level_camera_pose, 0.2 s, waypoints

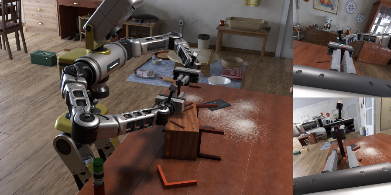R 142 572 1299, 38 1 93, 93 0 -38, 25. L 151 527 1319, -38 0 -93, -93 0 38, 9. Base. Camera 885, 1 41 91, 100 -2 0
R535643575538501593593500462025 L538632580462500407407500538009 B500500500

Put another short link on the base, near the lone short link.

R535643575538502593593501462000 L538632580462500407407500538000
